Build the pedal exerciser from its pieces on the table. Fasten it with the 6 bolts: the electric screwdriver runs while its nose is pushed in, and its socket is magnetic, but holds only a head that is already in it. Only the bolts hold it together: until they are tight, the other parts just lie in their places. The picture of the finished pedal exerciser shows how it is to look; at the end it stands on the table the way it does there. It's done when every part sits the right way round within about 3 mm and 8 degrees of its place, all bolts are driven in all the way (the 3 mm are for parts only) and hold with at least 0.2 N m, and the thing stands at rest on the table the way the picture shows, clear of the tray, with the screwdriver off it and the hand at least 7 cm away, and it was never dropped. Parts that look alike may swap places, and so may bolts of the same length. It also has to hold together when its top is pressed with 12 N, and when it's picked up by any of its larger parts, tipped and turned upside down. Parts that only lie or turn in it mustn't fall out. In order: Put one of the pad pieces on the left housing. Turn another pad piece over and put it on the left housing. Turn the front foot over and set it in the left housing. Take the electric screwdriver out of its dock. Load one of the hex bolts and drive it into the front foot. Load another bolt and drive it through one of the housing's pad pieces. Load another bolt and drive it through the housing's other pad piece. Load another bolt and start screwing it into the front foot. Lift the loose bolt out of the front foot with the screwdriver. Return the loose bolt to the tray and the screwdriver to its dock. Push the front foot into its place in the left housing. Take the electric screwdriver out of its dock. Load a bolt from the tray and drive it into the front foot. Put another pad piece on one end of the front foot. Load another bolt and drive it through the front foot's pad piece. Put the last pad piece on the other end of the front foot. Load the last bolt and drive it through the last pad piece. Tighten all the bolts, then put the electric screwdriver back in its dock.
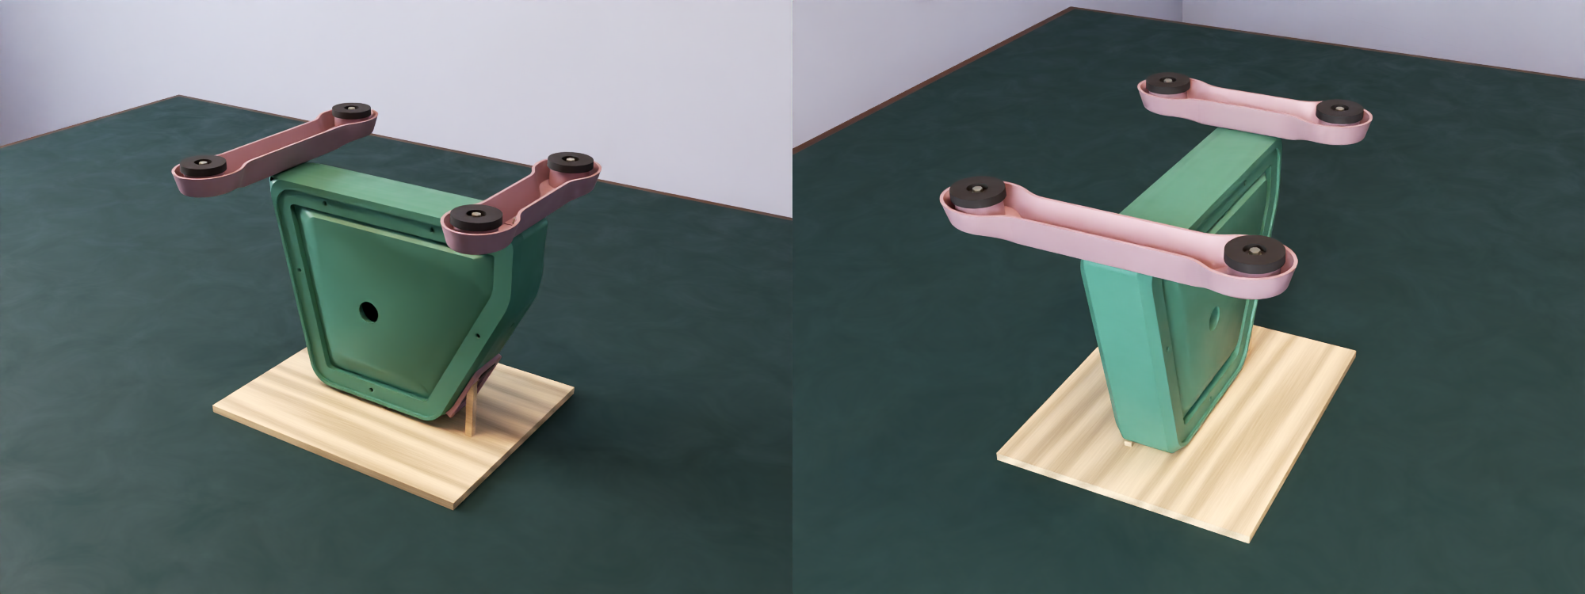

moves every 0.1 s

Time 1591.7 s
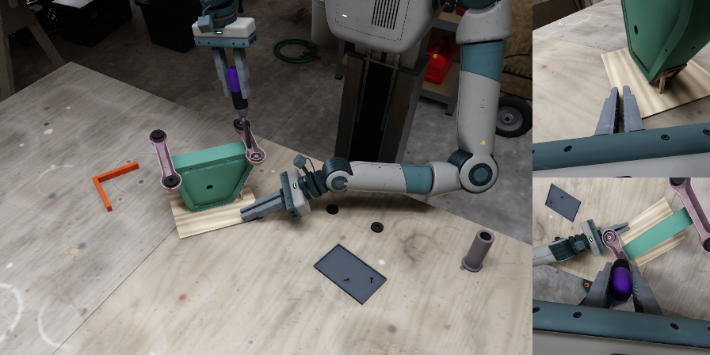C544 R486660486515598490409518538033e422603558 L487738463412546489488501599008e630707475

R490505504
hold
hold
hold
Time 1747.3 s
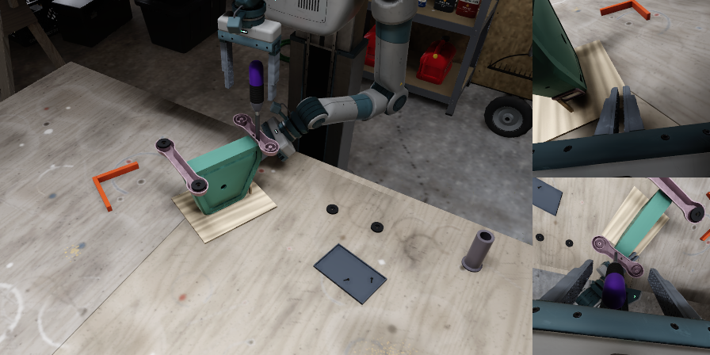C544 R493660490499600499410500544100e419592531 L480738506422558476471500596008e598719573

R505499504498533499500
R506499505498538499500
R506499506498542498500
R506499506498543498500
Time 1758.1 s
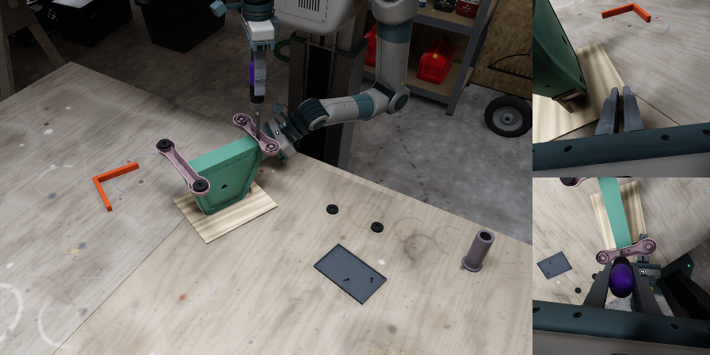C544 R497660492500600494478506597033e420586532 L480738506421556475470500596008e599719574

hold
hold
hold
R501499500502500503500
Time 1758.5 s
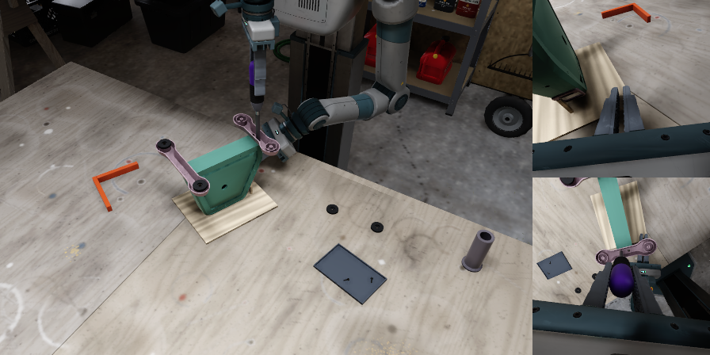C544 R497660492500600494478506597033e420586532 L480738506421556475470500596008e599719574

R502500500502500506500
R504500500502500507500
R505501501
R503504501
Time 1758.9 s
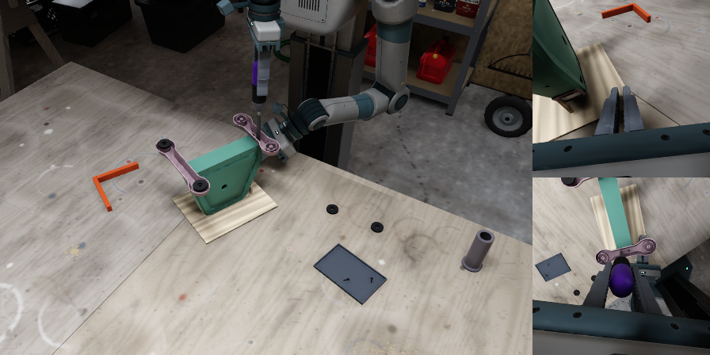C544 R499660492496600494478505597033e424584530 L480738506421556475470500596008e599719574

R501508501
R501510500
R500511499
hold
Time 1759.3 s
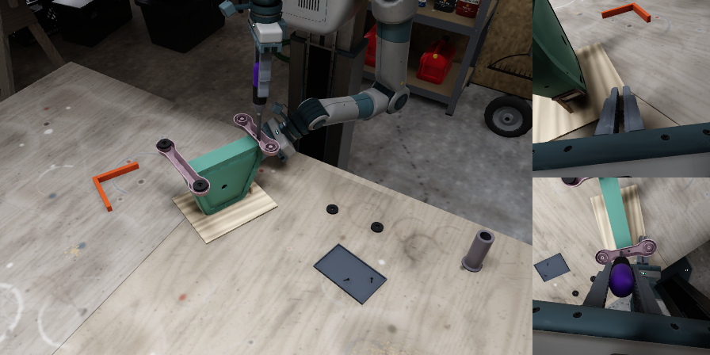C544 R499661492495600494477505597033e425585529 L480738506421556475470501596008e599719574

R500509499
hold
hold
hold
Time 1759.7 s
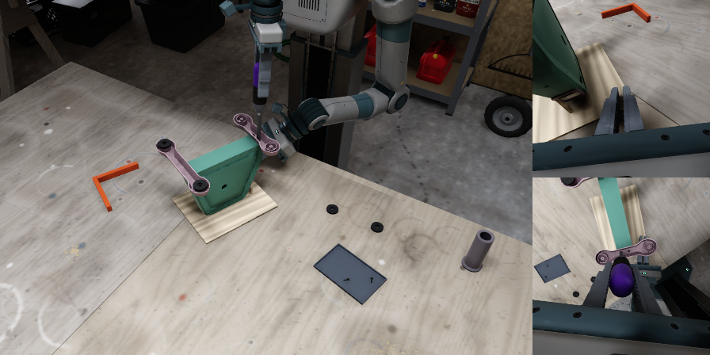C544 R499661492495600494478505598033e425585529 L480738506421556475470501596008e599719574

hold
R498505499503500499500
R496501497505500498500
R494498496506500496500
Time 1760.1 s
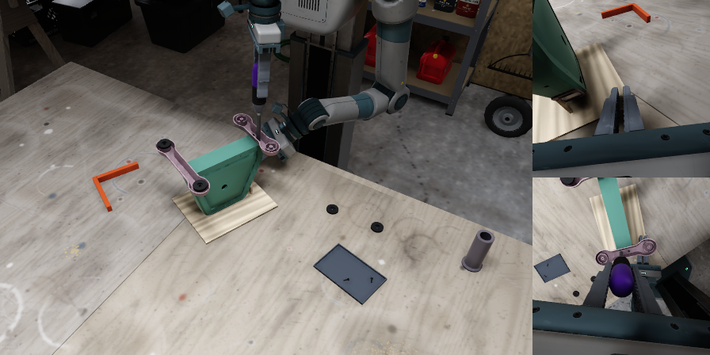C544 R498661492496600495478504598033e424585530 L480738506421556475470501596008e599719574

R494497495506500496500
R495498496505500497500
hold
hold
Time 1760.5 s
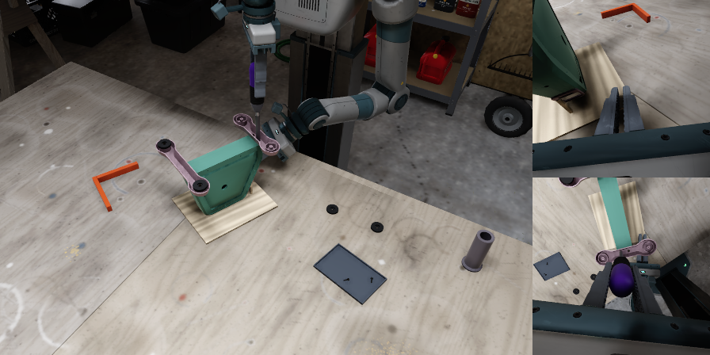C544 R497660491499600497479502598033e422587530 L480738506421556475471500596008e599719574

hold
hold
hold
hold
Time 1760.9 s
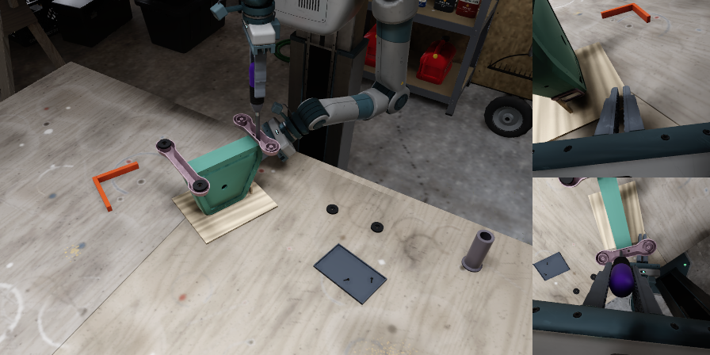C544 R497660491499600498479502598033e422587531 L480738506421556475471500596008e599719574

hold
hold
hold
hold
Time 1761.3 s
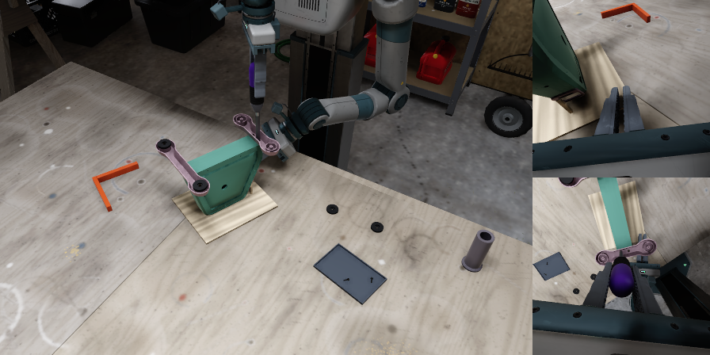C544 R497660491499600498479502598033e422587531 L480738506421556475471500596008e599719574

hold
hold
hold
hold
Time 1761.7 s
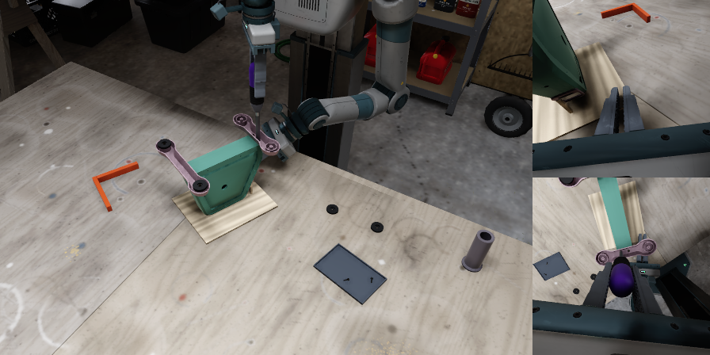C544 R497660491499600498478502598033e422587531 L480738506421556475471500596008e599719574

hold
hold
hold
hold
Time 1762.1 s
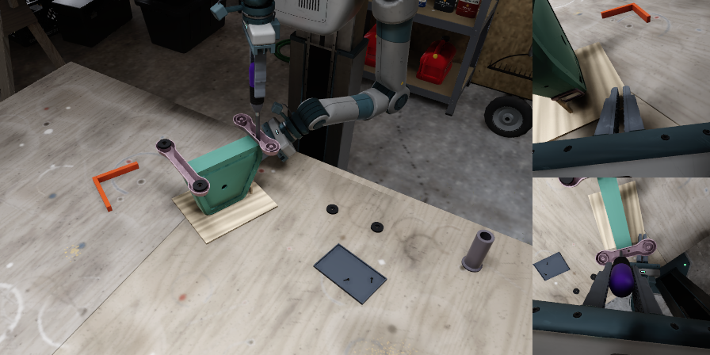C544 R497660491499600498478502598033e422587531 L480738506421556475471500596008e599719574

hold
hold
hold
hold
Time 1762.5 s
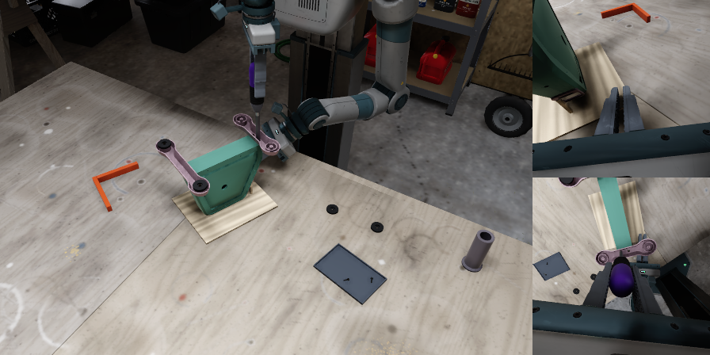C544 R497660491499600498479502598033e422587531 L480738506421556475471500596008e599719574

hold
hold
hold
hold
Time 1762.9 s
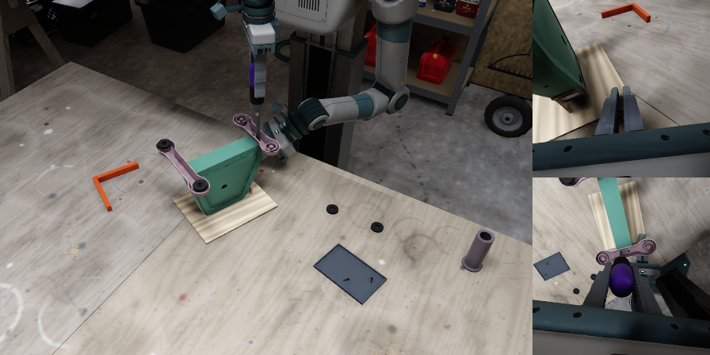C544 R497660491499600498479502598033e422587531 L480738506421556475471500596008e599719574

hold
hold
hold
hold
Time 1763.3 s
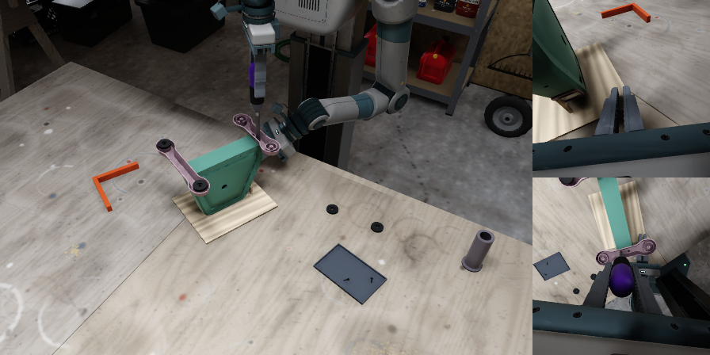C544 R497660491499600498479502598033e422587531 L480738506421556475471500596008e599719574

R500501499502500502500
R502501500500500505500
R504501501500500506500
R506502502500500506500
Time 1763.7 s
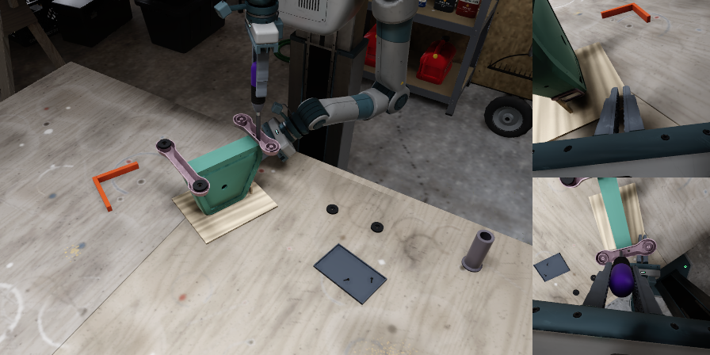C544 R498660491497600496479503598033e424586530 L480738506421556475471500596008e599719574

R505504502
R503506501
R501508500
R501510500
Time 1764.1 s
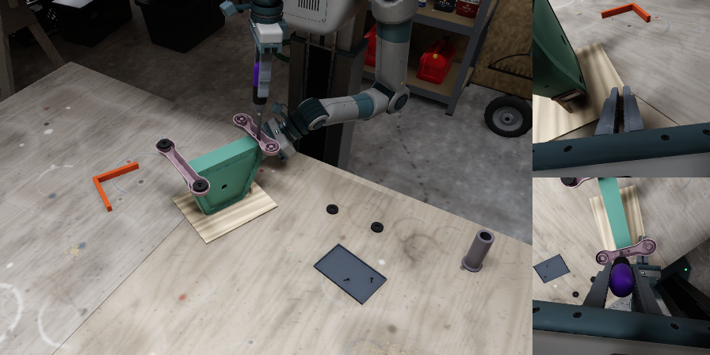C544 R499660492494600495478504598033e426585529 L480738506421556475471500596008e599719574

R501509500
hold
R500508499
R500508499
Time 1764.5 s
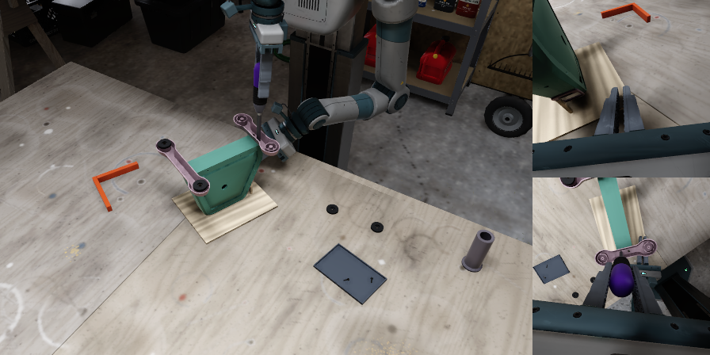C544 R499661492494600495478504598033e426585529 L480738506421556475470501596008e599719574

hold
hold
R499505498503500499500
R498500497504500498500
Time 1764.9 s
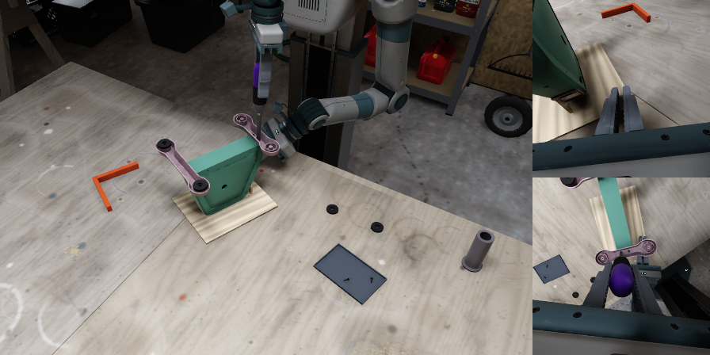C544 R499661492494600495478504598033e426585529 L480738506421556475470501596008e599719574

R496497496505500496500
R494496496505500495500
R495498496505500495500
hold
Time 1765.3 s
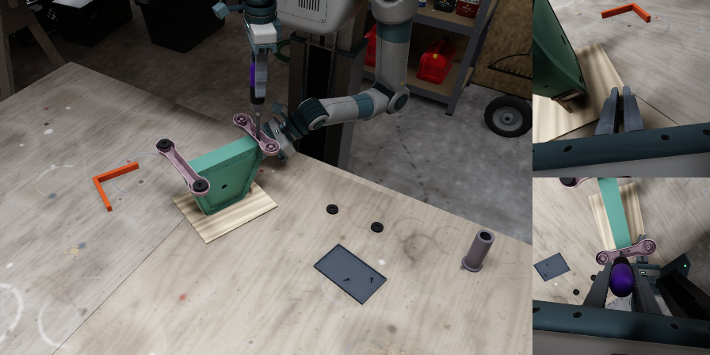C544 R497660491498600497479503598033e423586530 L480738506421556475470500596008e599719574

hold
hold
hold
hold
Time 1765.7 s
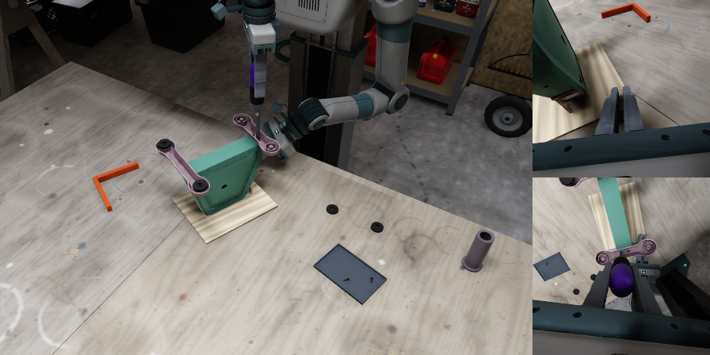C544 R497660491499600498479502598033e422587530 L480738506421556475470500596008e599719574

hold
hold
hold
hold
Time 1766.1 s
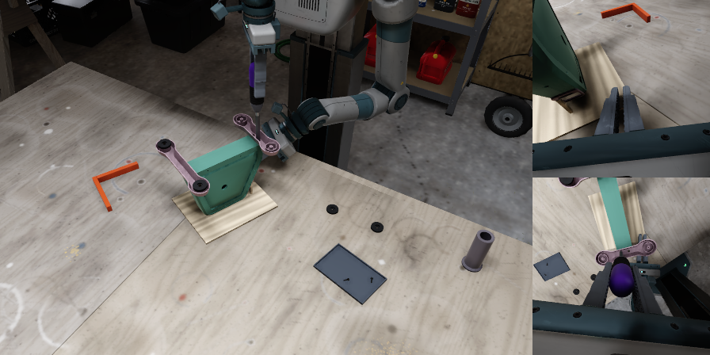C544 R497660491499600497479502598033e422587530 L480738506421556475471500596008e599719574

hold
hold
hold
hold
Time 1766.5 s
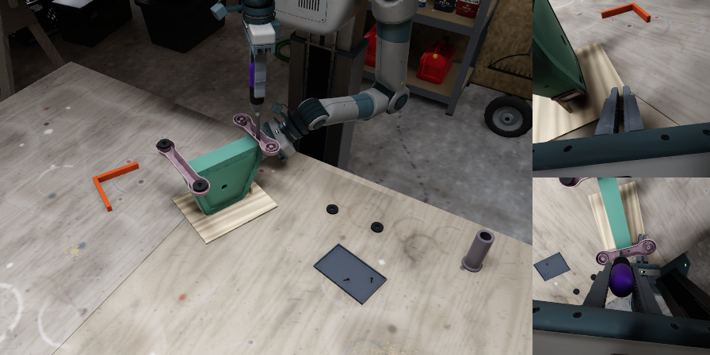C544 R497660491499600497479502598033e422587530 L480738506421556475471501596008e599719574

hold
hold
hold
hold
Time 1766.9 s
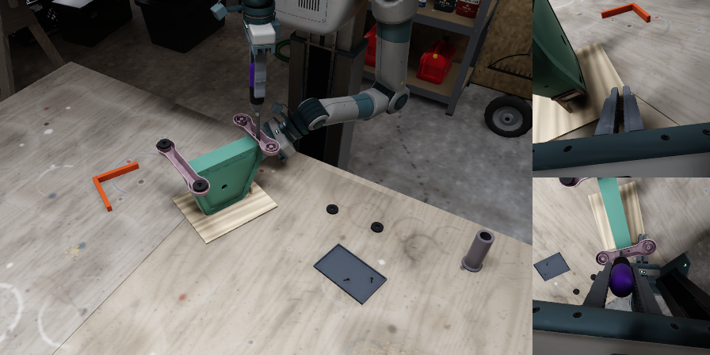C544 R497660491499600497479502598033e422587530 L480738506421556475471500596008e599719574

hold
hold
hold
hold
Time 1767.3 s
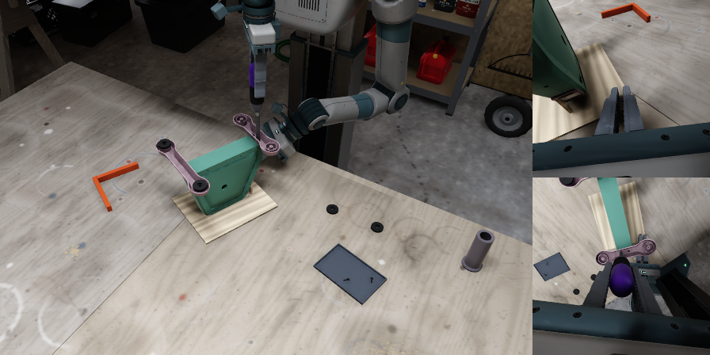C544 R497660491499600497479502598033e422587530 L480738506421556475471500596008e599719574

hold
hold
hold
hold
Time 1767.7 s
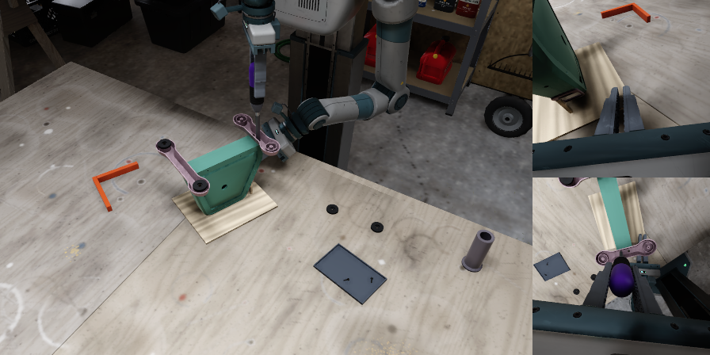C544 R497660491499600497479502598033e422587530 L480738506421556475470501596008e599719574

hold
hold
hold
hold
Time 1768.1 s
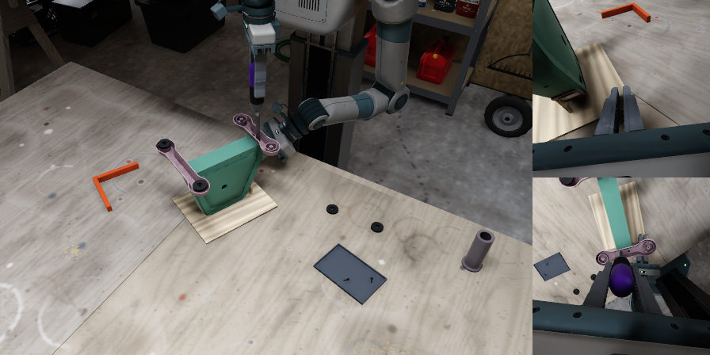C544 R497660491499600497479502598033e422587530 L480738506421556475470501596008e599719574

hold
hold
hold
hold
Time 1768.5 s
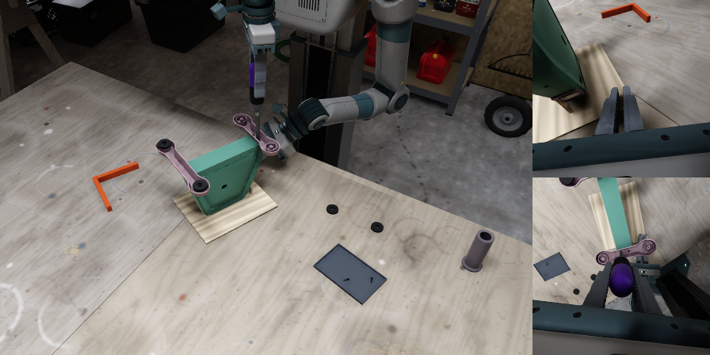C544 R497660491499600497479502598033e422587530 L480738506421556475470501596008e599719574

hold
hold
hold
hold
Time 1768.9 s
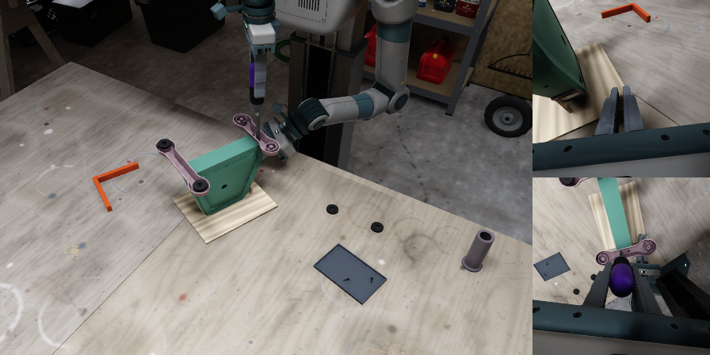C544 R497660491499600497479502598033e422587530 L480738506421556475470501596008e599719574

hold
hold
hold
hold
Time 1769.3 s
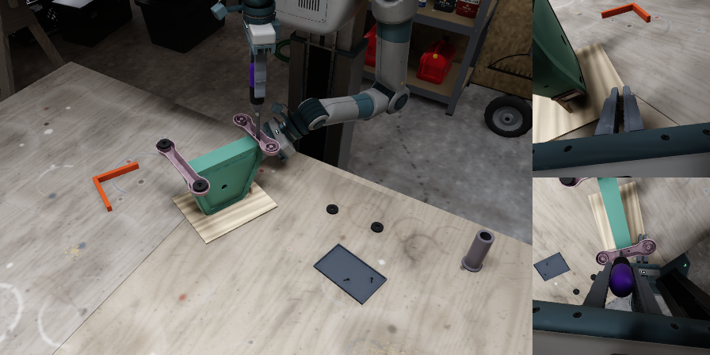C544 R497660491499600497479502598033e422587530 L480738506421556475470500596008e599719574

hold
hold
hold
hold
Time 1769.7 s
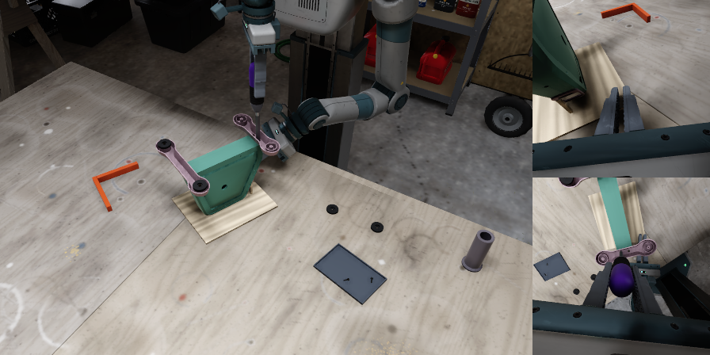C544 R497660491499600497479502598033e422587530 L480738506421556475470501596008e599719574

hold
hold
hold
hold
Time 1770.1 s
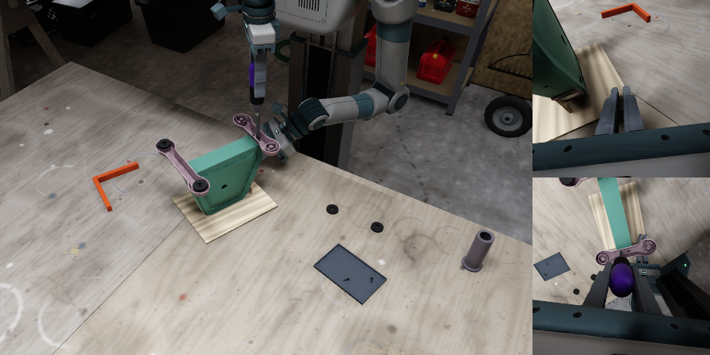C544 R497660491499600497479502598033e422587530 L480738506421556475470501596008e599719574

hold
hold
hold
hold
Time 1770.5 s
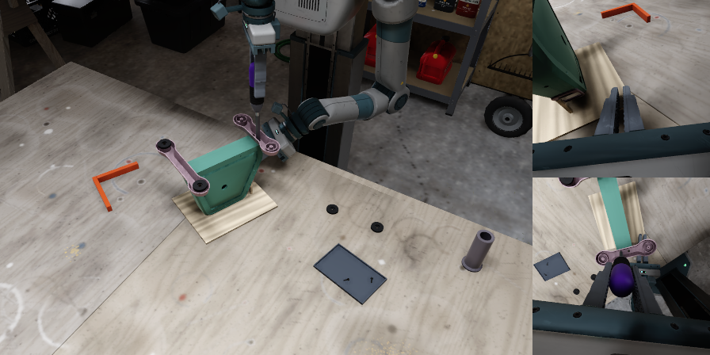C544 R497660491499600497479502598033e422587530 L480738506421556475470501596008e599719574

hold
hold
hold
hold
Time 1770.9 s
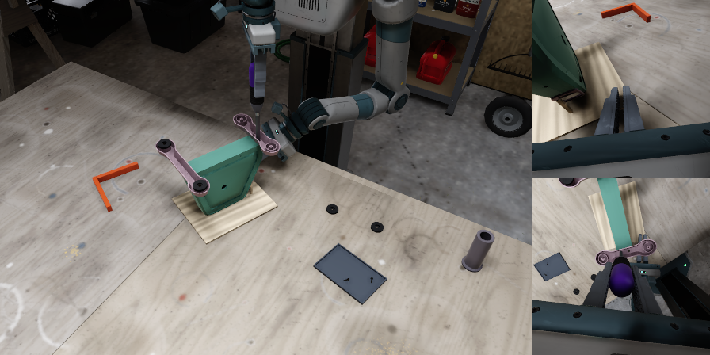C544 R497660491499600497479502598033e422587530 L480738506421556475470501596008e599719574

hold
hold
hold
hold
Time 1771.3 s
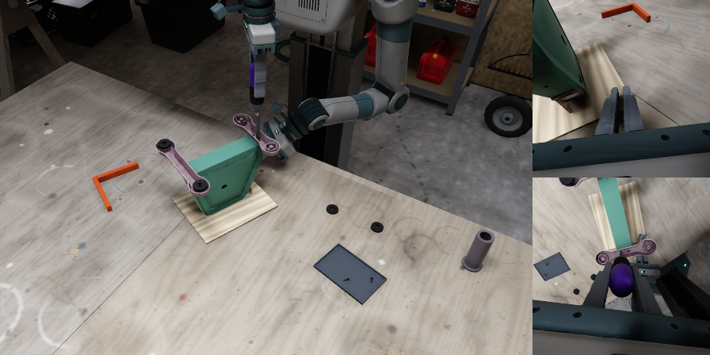C544 R497660491499600497479502598033e422587530 L480738506421556475470501596008e599719574

hold
hold
hold
hold
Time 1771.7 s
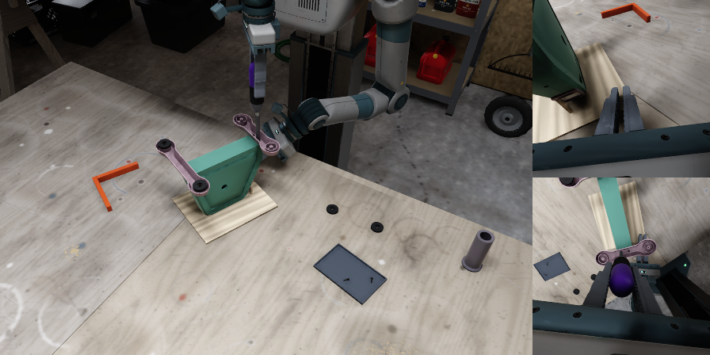C544 R497660491499600497479502598033e422587530 L480738506421556475470501596008e599719574

hold
hold
hold
hold
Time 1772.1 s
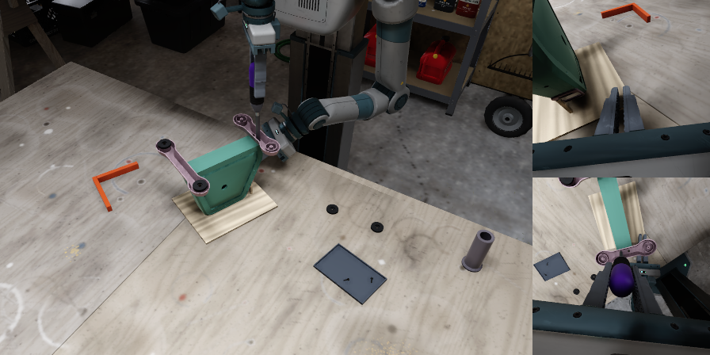C544 R497660491499600497479502598033e422587530 L480738506421556475470501596008e599719574

L503528503
hold
L503529503
L503530503
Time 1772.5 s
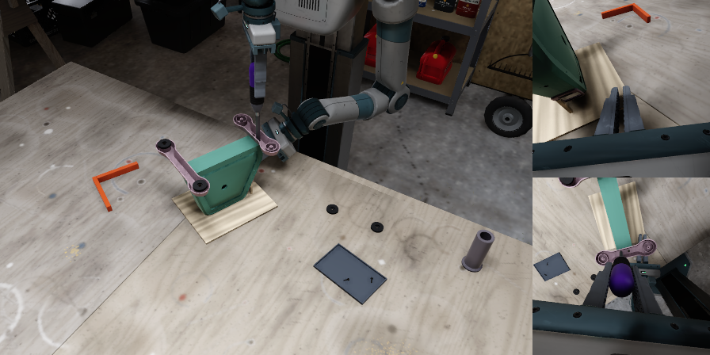C544 R497660491499600497479502598033e422587530 L480738506421555475470501595008e599719574

L503531503
hold
hold
hold
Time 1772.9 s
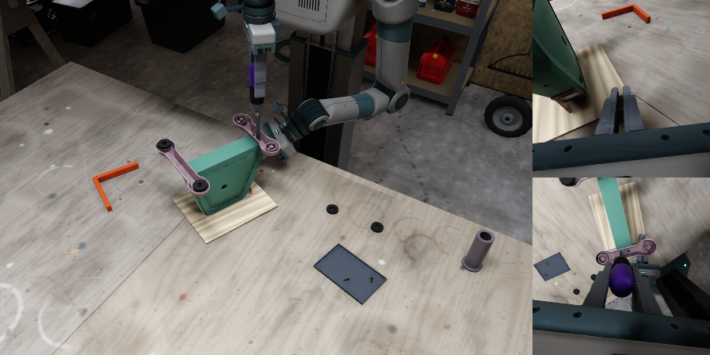C544 R497660491499600497479502598033e422587530 L480738506420555475470501595008e599718574

hold
hold
hold
hold
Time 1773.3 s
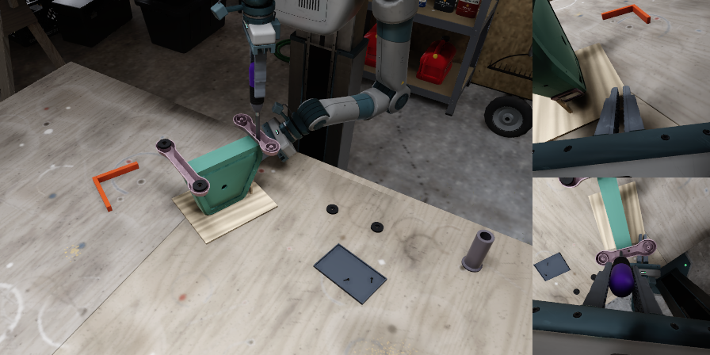C544 R497660491499600497479503598033e422587530 L480738506420555475470501595008e599718574

hold
hold
hold
hold
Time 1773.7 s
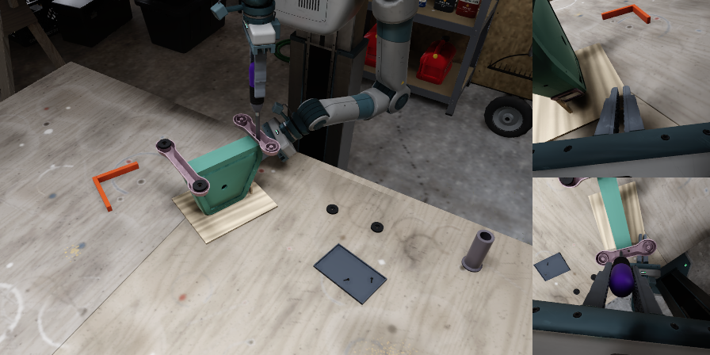C544 R497660491499600497479503598033e422587530 L480738506420555475470501595008e599718574

hold
hold
hold
hold
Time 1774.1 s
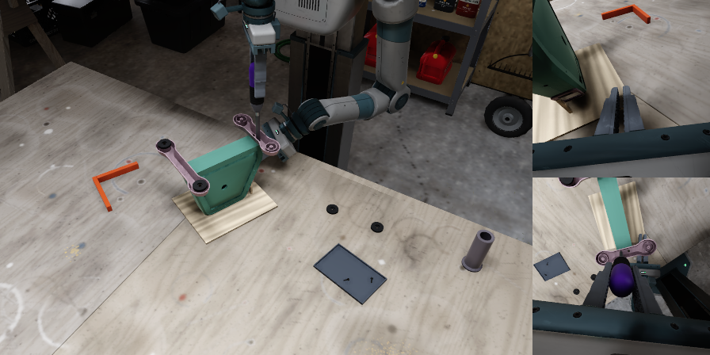C544 R497660491499600497479502598033e422587530 L480738506420555475470501595008e599718574

hold
hold
hold
R500500498504500499500
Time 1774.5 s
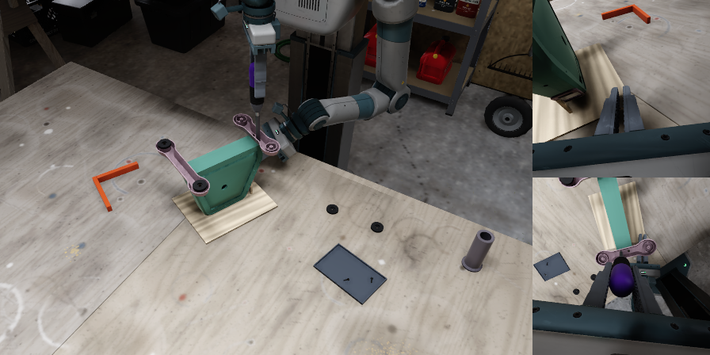C544 R497660491499600497479502598033e422587530 L480738506420555475470501595008e599718574

R501500497506500500500
R502500495
R503500493506500501500
R503500493
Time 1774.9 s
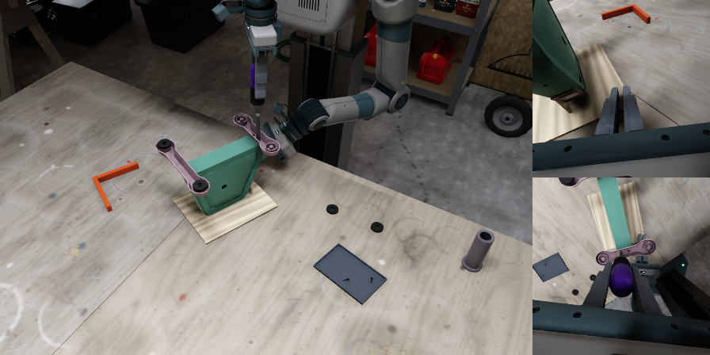C544 R498660490498600500479500598033e424587529 L480738506420555475470501595008e599718574

hold
hold
hold
hold
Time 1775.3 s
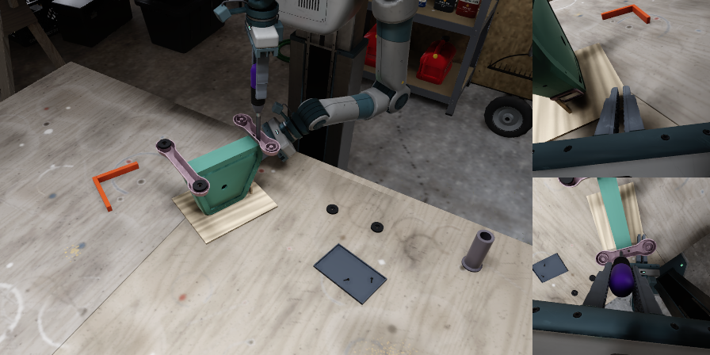C544 R498660490497600500479499598033e425587529 L480738507420555475470501595008e599718574

hold
hold
hold
hold
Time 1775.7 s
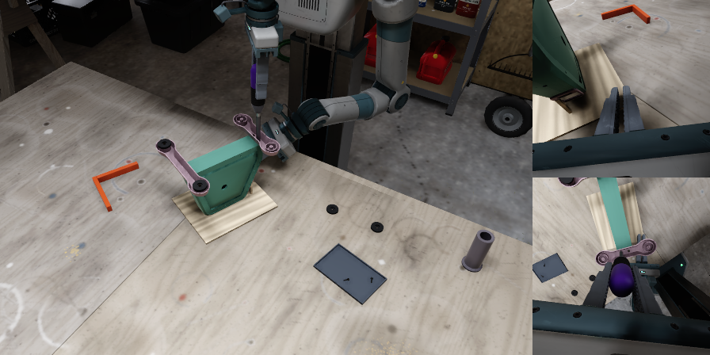C544 R498660489497600501479499598033e425587529 L480738507420555475470501595008e599718574

hold
hold
hold
R501500496504500499500
